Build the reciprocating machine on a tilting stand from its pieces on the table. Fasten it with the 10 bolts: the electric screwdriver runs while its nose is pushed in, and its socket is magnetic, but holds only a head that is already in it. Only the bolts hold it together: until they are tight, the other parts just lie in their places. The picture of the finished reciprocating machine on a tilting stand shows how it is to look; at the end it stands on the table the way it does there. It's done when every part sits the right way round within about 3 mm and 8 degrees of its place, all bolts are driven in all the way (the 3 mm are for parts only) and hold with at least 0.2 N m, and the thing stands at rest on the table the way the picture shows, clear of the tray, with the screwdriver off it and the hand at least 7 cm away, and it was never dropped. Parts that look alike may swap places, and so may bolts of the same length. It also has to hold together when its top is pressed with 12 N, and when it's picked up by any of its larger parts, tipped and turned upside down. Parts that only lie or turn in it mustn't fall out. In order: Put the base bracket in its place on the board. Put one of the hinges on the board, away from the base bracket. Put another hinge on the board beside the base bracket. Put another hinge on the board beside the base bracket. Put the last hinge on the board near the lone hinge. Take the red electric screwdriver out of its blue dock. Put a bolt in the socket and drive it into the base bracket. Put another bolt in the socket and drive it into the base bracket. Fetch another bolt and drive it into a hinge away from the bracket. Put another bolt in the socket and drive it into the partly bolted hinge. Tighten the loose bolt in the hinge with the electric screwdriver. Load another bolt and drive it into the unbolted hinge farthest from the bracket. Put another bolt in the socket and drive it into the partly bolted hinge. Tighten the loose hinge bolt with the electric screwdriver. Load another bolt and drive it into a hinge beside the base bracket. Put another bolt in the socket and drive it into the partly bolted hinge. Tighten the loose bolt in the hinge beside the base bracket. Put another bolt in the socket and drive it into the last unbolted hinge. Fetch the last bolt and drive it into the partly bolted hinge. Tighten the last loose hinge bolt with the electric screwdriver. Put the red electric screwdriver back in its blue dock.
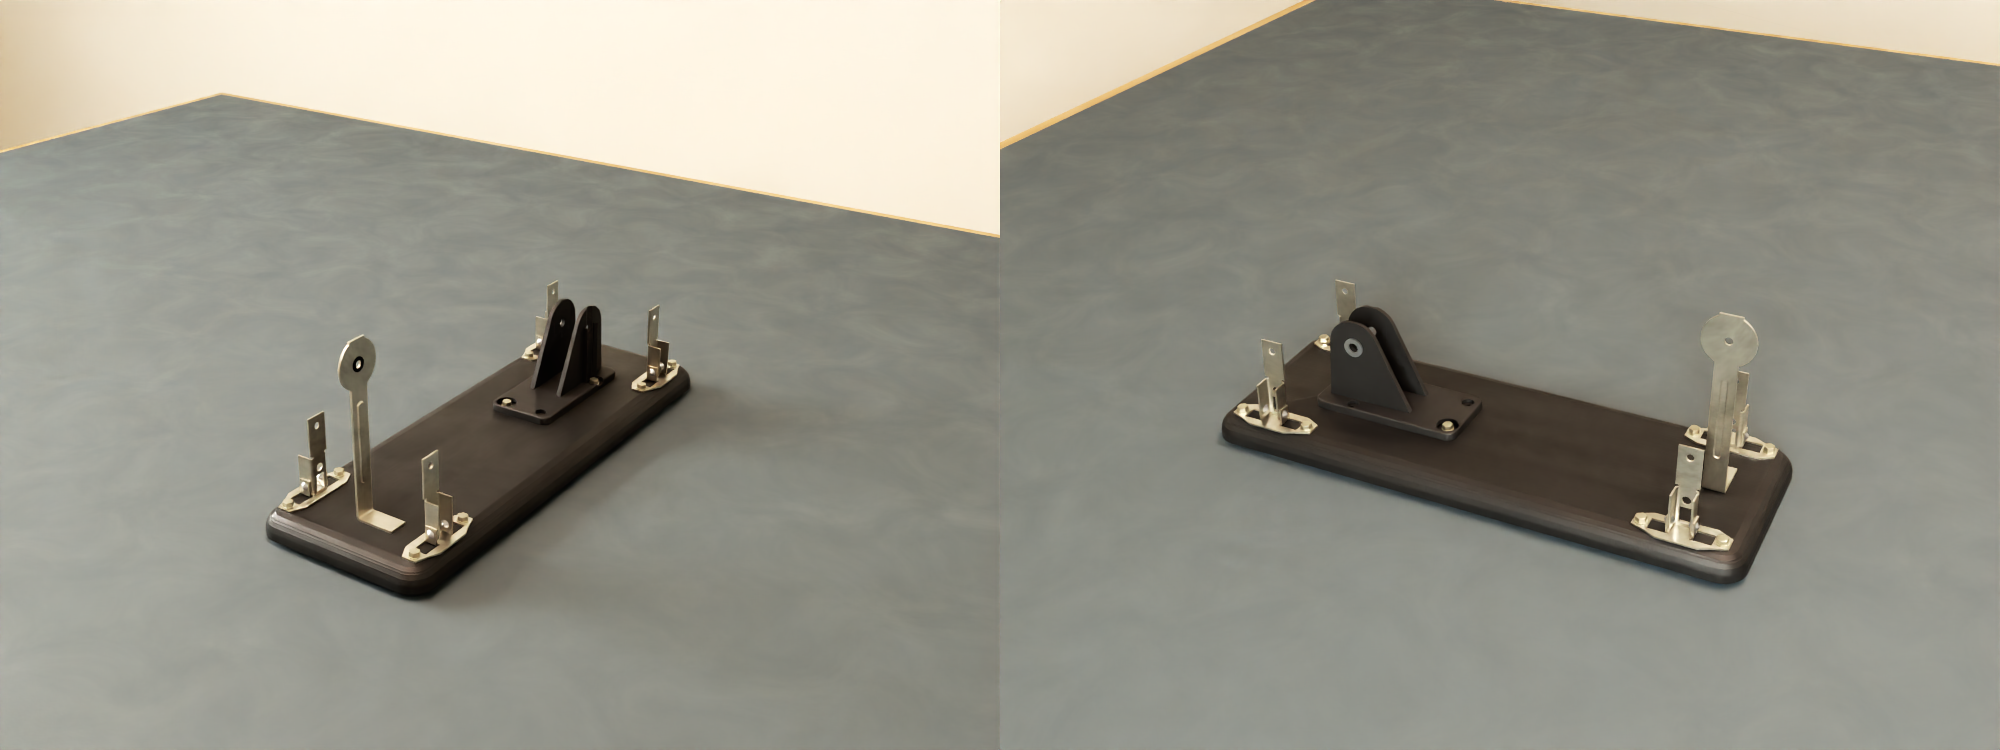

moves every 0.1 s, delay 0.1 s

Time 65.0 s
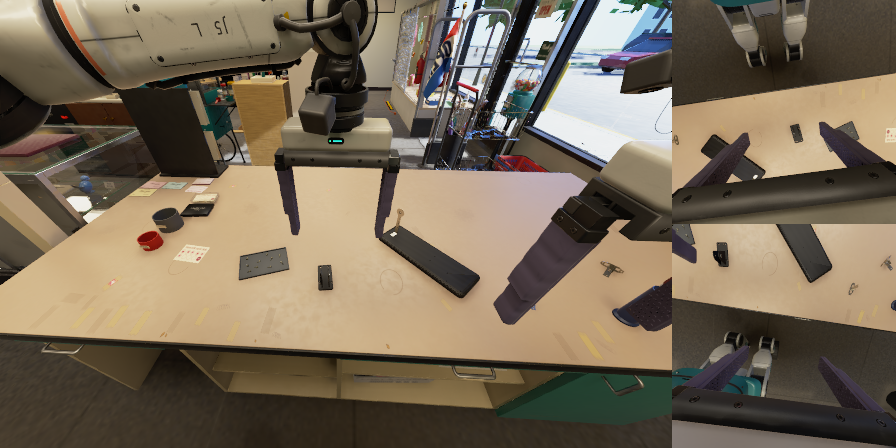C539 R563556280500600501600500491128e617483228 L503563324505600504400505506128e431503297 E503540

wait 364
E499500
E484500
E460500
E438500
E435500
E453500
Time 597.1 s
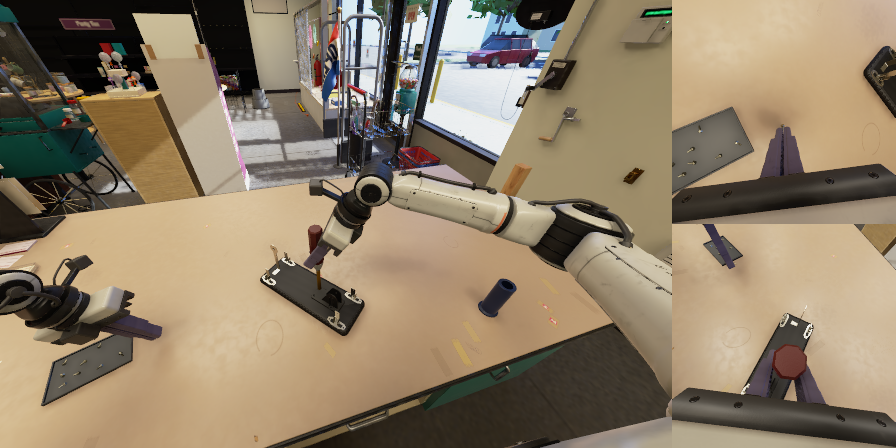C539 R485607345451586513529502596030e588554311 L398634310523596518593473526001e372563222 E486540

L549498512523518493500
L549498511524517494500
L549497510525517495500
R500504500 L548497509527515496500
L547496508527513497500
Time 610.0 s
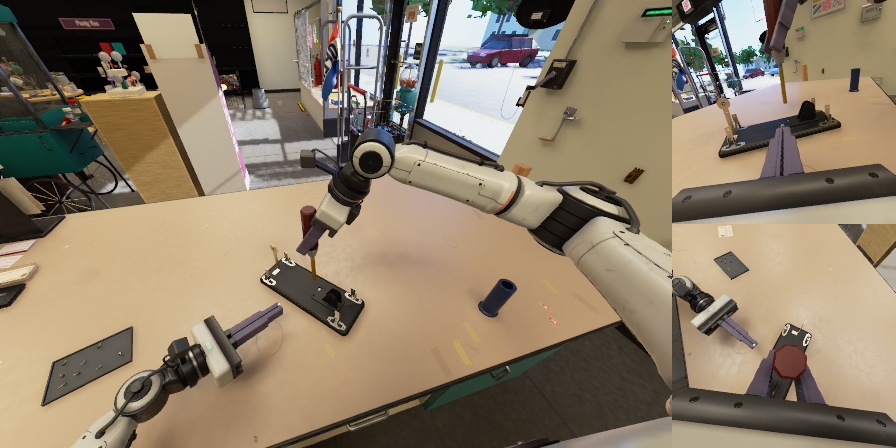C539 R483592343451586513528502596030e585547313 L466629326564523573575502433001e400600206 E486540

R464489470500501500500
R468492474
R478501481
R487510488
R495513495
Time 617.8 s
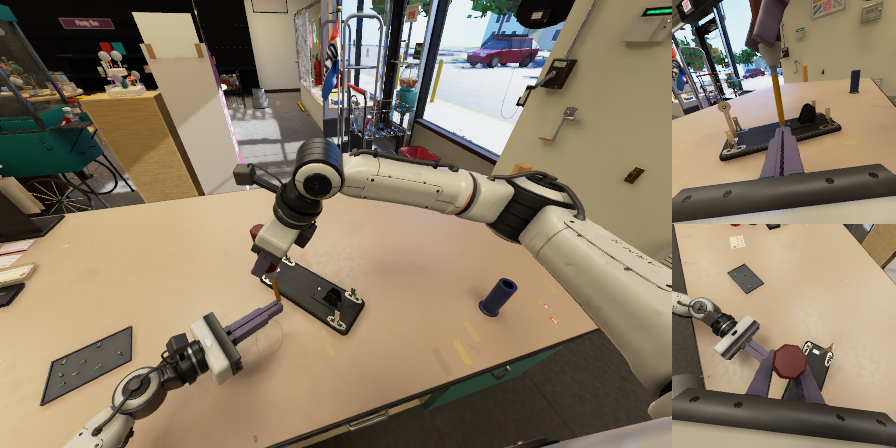C539 R463591326451586513529502596030e570546317 L467626326564523573575502433002e398599207 E486540

L500496501
L500495500
L500494500
L500493500
L501492501
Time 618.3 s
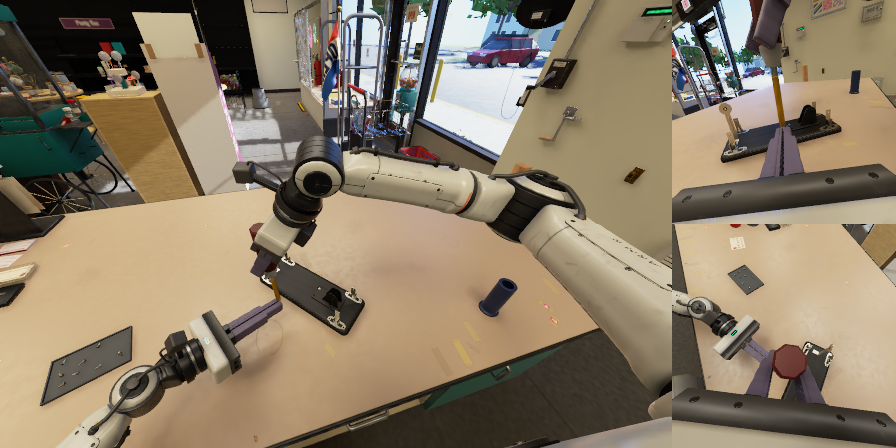C539 R463590326450586513529502596030e570545317 L467625327564524573575502433002e396598208 E486540

L501494501503500498500
L501496501505500496508
L501497500505500495500
L501497500505500495500
L501497501505500495500
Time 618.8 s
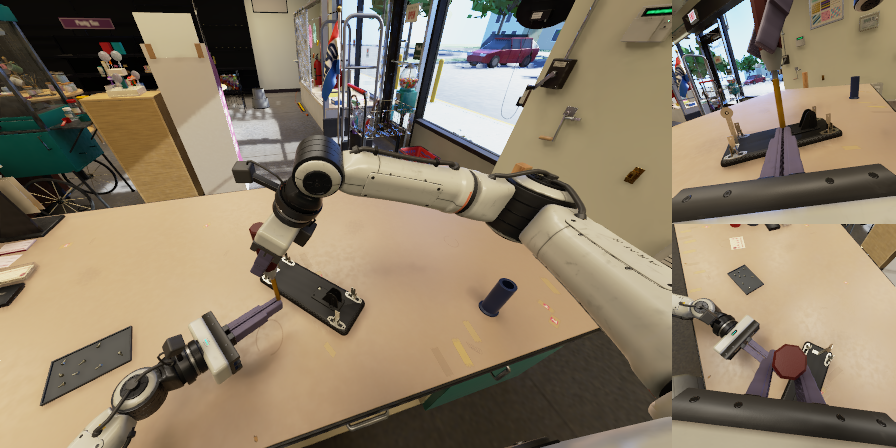C539 R463590326451586513529502596030e570545317 L467624327565517574575502433002e401601206 E486540

L501497501505500495500
L501498500
hold
R500503499 L501499500501500499500
L501501500
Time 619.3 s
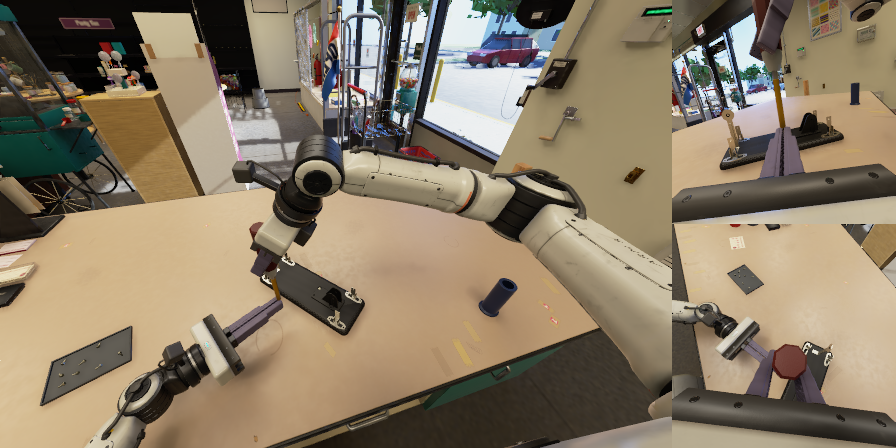C539 R463590326451586513529502596030e570545317 L467624327566511574575501434002e408605204 E486540

L500502500
L500502500
L500502500
hold
hold
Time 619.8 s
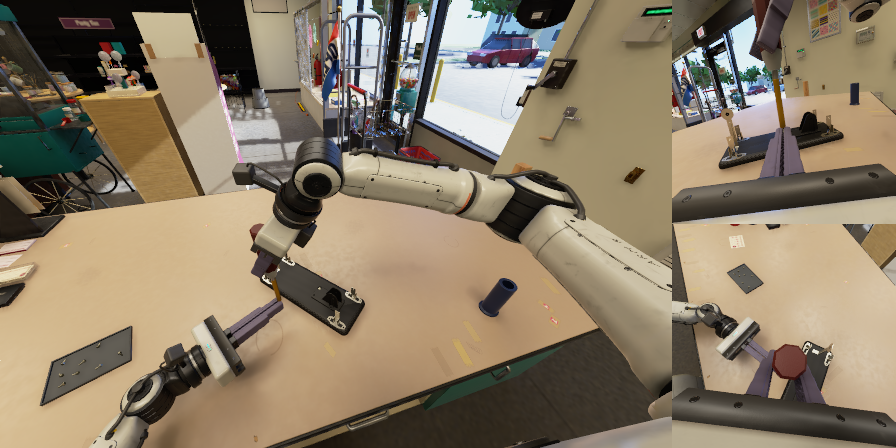C539 R463591326451586513529501596030e570545317 L467625327566510574575501433002e409606204 E486540

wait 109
L500500500500500500514
hold
hold
hold
hold
hold
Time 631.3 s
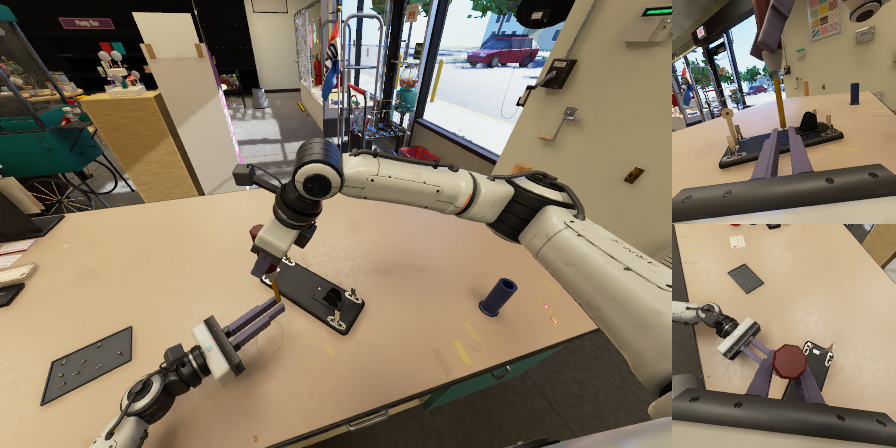C539 R463591326451586513529502596030e570546317 L467625327566510574575501433016e409606204 E486540

hold
R502491500 L494504494
R506482500500501500500 L484509487499500501493
R519485502500505500500 L470509485494500506500
R533497505500509500500 L458506487489501512500
R542504507500511500500 L452505490487501515500
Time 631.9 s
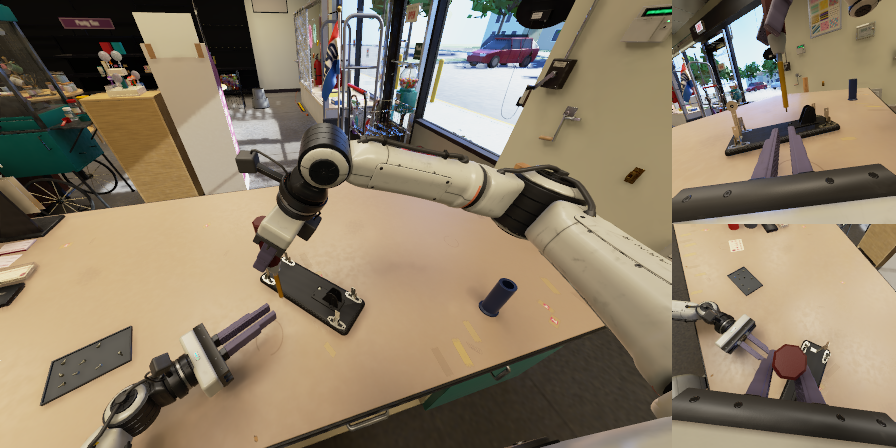C539 R467586326451586515532502595030e573543316 L460628323566515574575501433016e404602200 E486540

R545507506500511500500 L451505491486501516500
R542508505500511499500e538500487 L450504490485501516500
R538510505499510499500 L449502489485501516500
R526517504499506499500 L448502487485501516500
R512524502 L448502486485501516500
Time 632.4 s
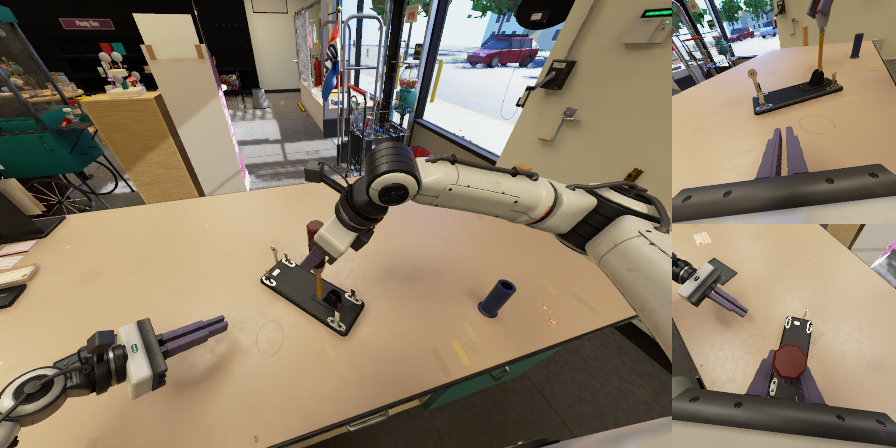C539 R490591330455586525551502586030e594546310 L431631316556553563572505431009e378577202 E486540

R503523501 L447501487485501516500
R501519501 L448501487484501516500
R501513501 L449500487484501516500
R501509500 L448499487485501517500
R500504500 L448500487485501517500
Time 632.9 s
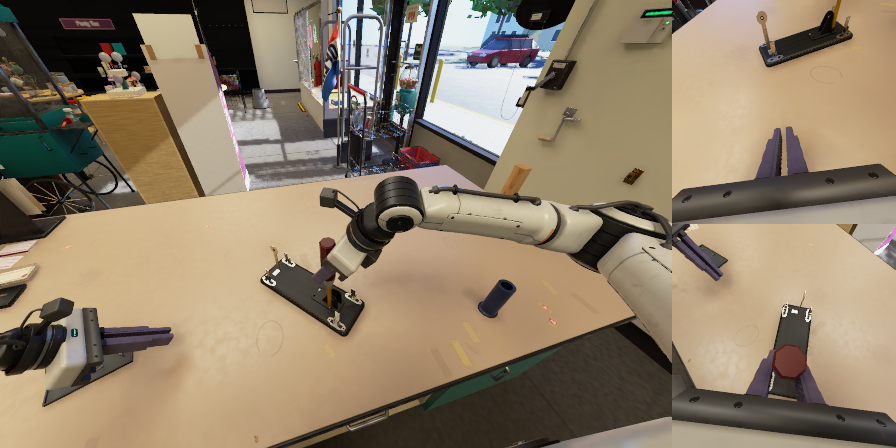C539 R493603331456586525552502585030e597552307 L401631308536583542569506428009e371562206 E486540

L446500487485501516500
L447499487485501516500
L447499487485501516500
L449500488485501516500
L453500488486501515500
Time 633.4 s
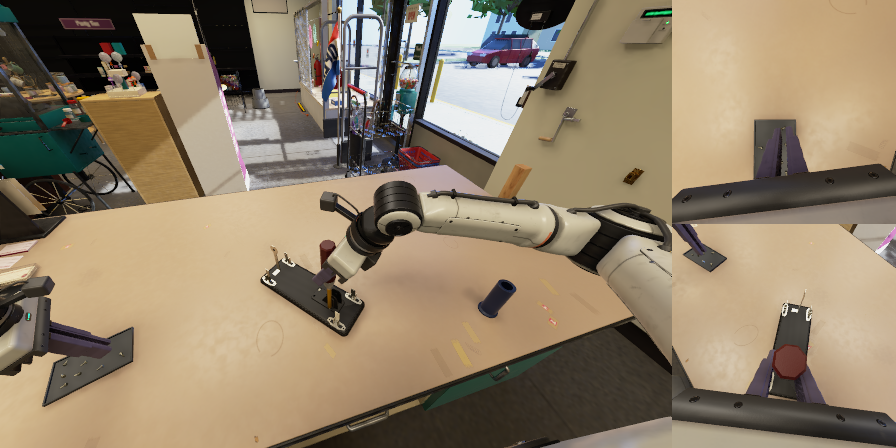C539 R493604331456586525552502585030e597552307 L371630300508598515567506426009e371560215 E486540

L465506491489501512500
L478514495493501508500
L490517498497501504500
L497515499
L500509500
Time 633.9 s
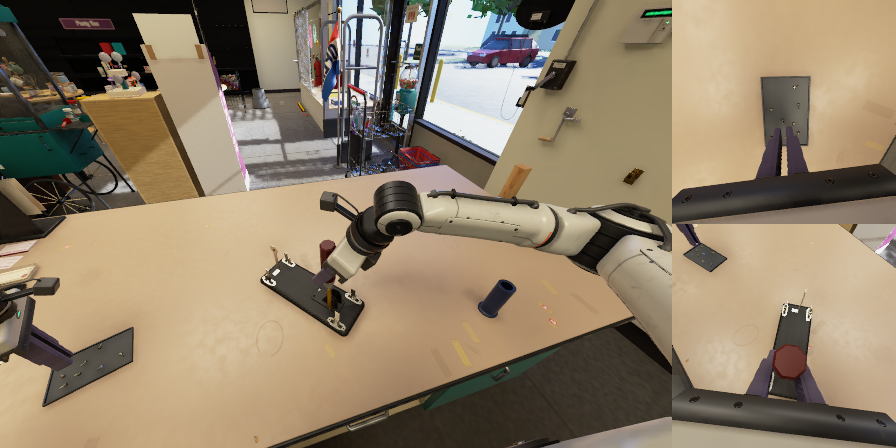C539 R493604331456586525552502585030e597552307 L354633295490600498565505424009e372562224 E486540

hold
hold
hold
L500500500
hold
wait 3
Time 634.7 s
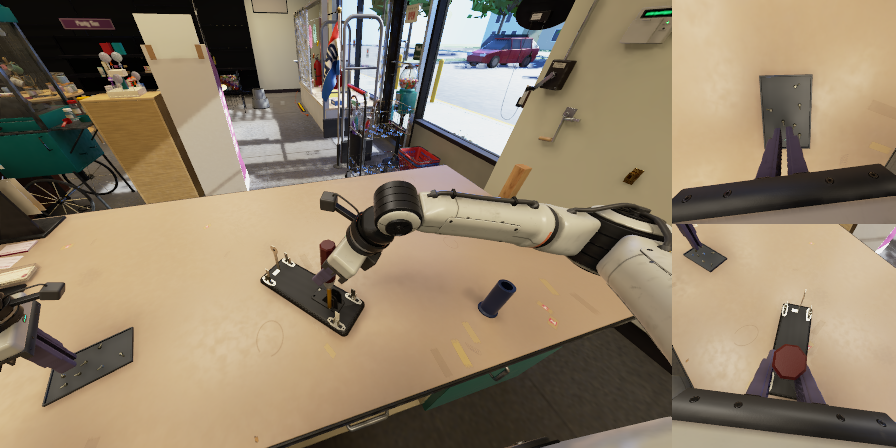C539 R493604331456586525552502585030e597552307 L353636295490599498565505424009e373562224 E486540

hold
hold
hold
hold
hold
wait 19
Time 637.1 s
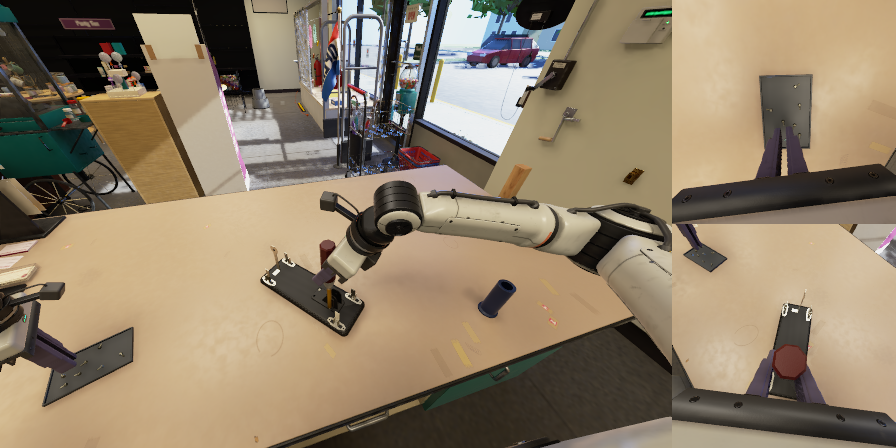C539 R493604331456586525552502585030e597552307 L353636295490599498565505424009e373562224 E486540

hold
hold
hold
hold
hold
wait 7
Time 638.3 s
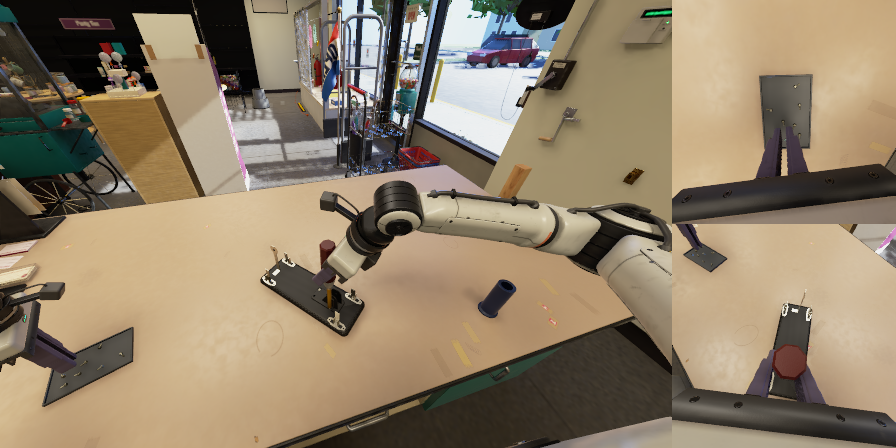C539 R493604331456586525552502585030e597552307 L353636295490599498565505424009e373562224 E486540

hold
hold
hold
hold
hold
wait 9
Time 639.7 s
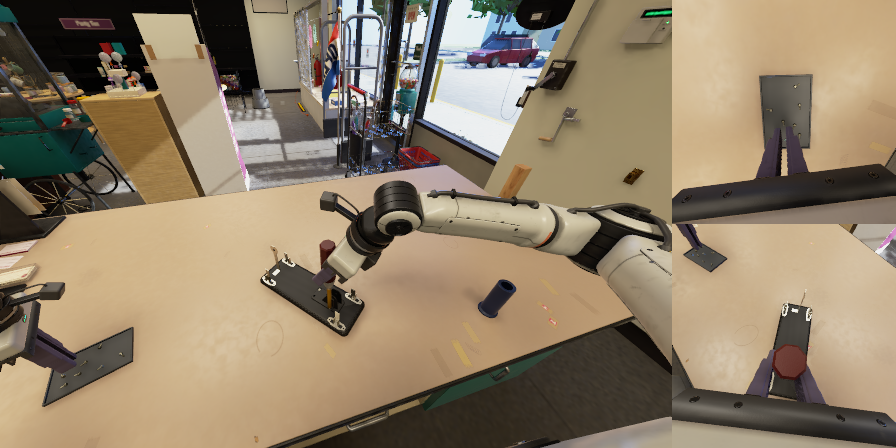C539 R493604331456586525552502585030e597552307 L353636295490599498565505424009e373562224 E486540

hold
hold
hold
hold
hold
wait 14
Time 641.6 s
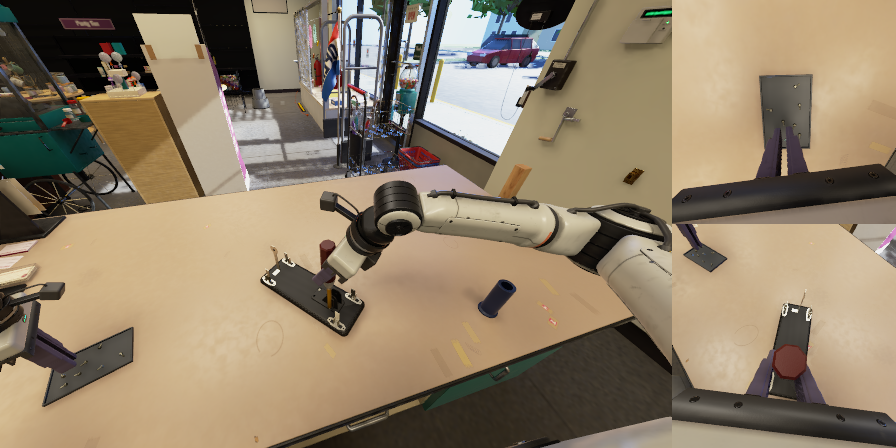C539 R493604331456586525552502585030e597552307 L353636295490599498565505424009e373562224 E486540

hold
hold
hold
hold
hold
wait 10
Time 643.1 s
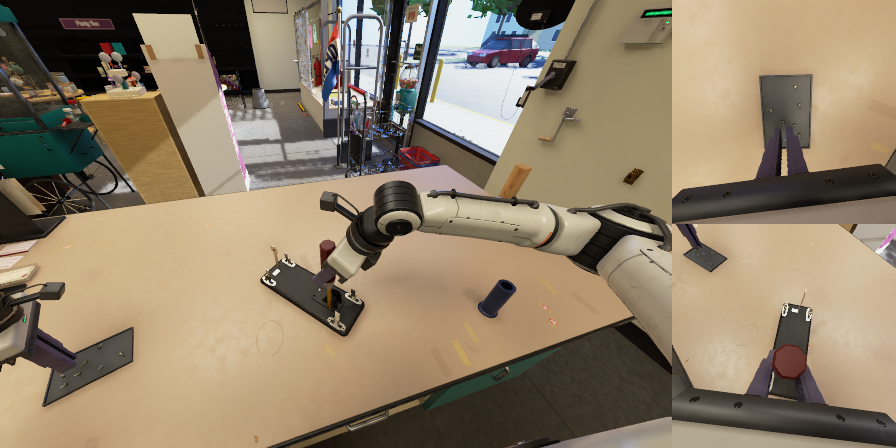C539 R493604331456586525552502585030e597552307 L353636295490599498565505424009e373562224 E486540

hold
hold
hold
hold
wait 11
R501500501 L500503500500502500500
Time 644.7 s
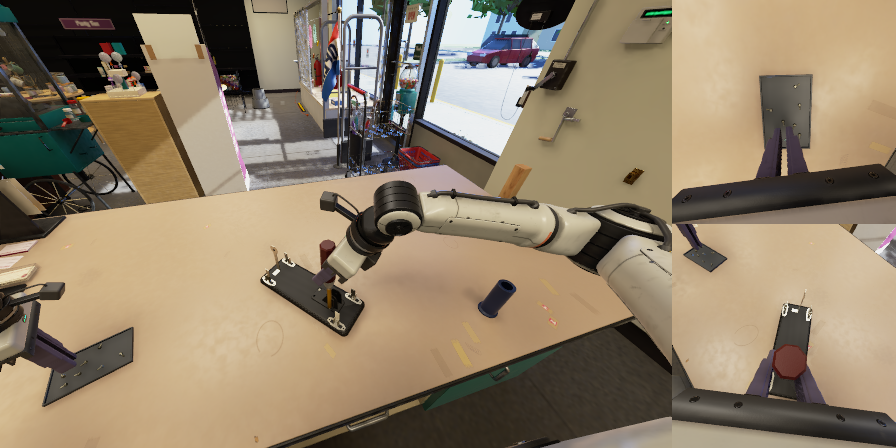C539 R493604331456586525552502585030e597552307 L353636295490599498565505424009e373562224 E486540

R503502504 L500507500500504500500
R503503504 L500510500500505500500
R502503502 L499510500500505500500
L499508500500504500500
R500501500 L500504500
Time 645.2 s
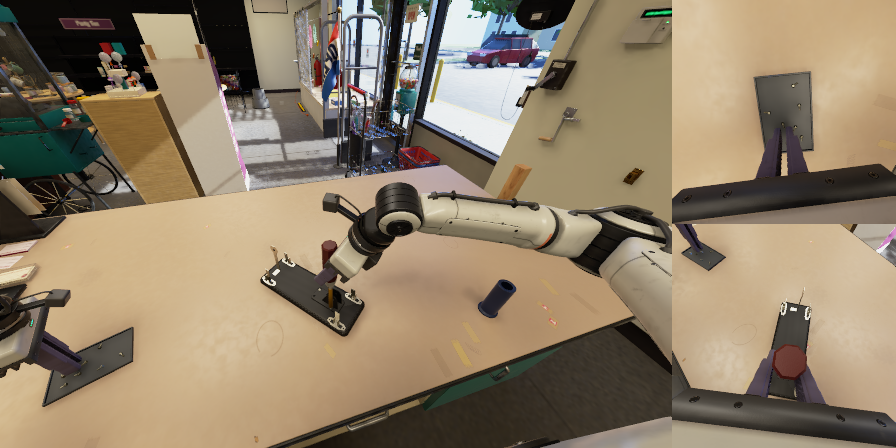C539 R494606332456586525552502585030e598553307 L353640296490599499559505420009e373564224 E486540

R500501501 L501503500500501500500
L500503500
L500502500
R500499500 L500502500
hold
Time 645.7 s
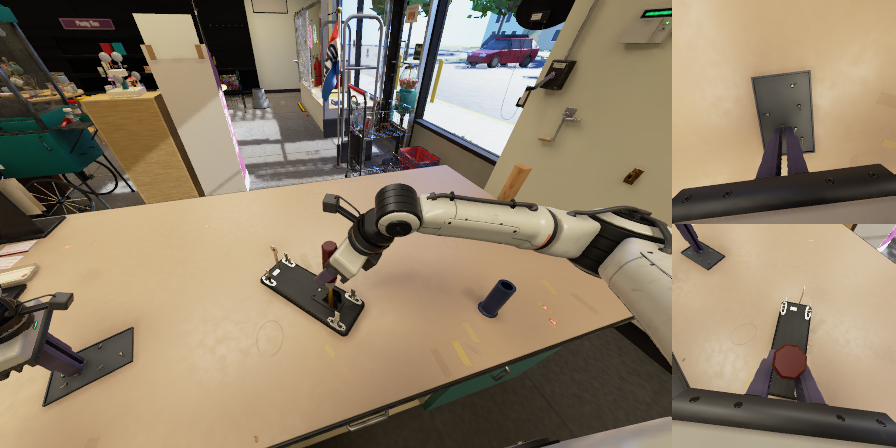C539 R494606332456586524552503585030e598553307 L353642296490599499558505418009e373564225 E486540

R500499500501500500500
hold
L500502500500500500503
R501500501 L500502500500500501503
L500502500500500501503
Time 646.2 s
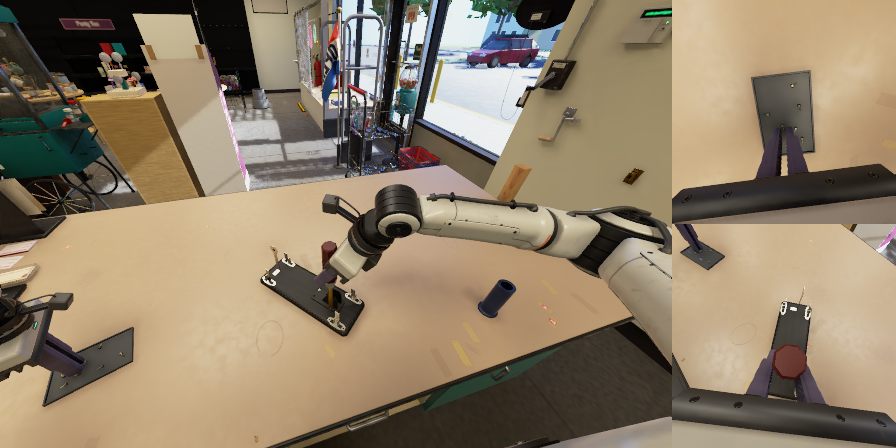C539 R494606332456586525552502585030e598553307 L353642296490599499558505418009e373564225 E486540

L500502500500500500503
R500499501
L500502500500500500496
hold
L500502500
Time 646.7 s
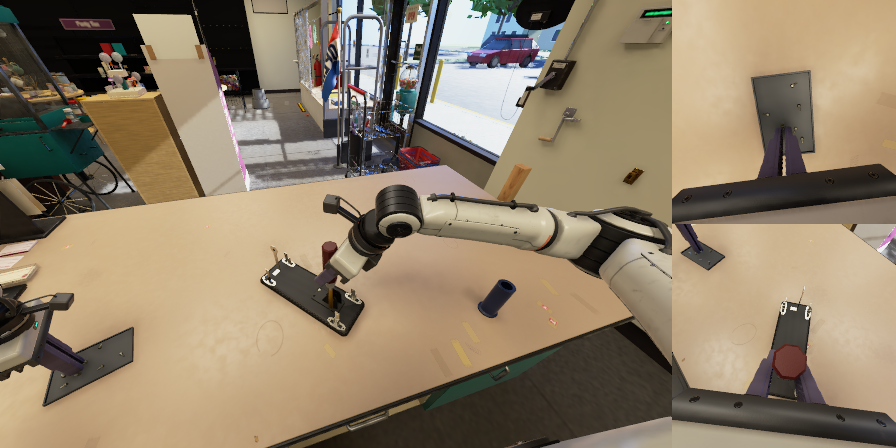C539 R494607332456586525552503585030e598553307 L353642296489599499557505418005e373564225 E486540

L500502500500500500494
hold
hold
hold
hold
R499500501
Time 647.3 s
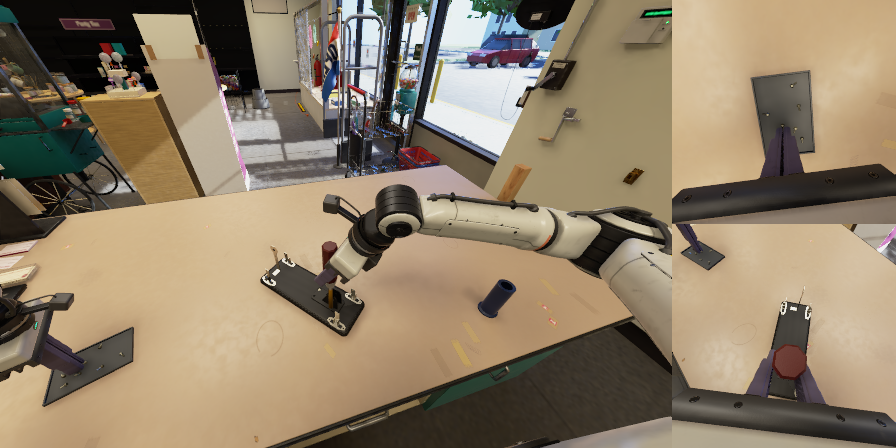C539 R494607332456586525552503585030e598553307 L353642296489599499557505418001e373564225 E486540

R499501501
R500501501
R500501501
R500502501
hold
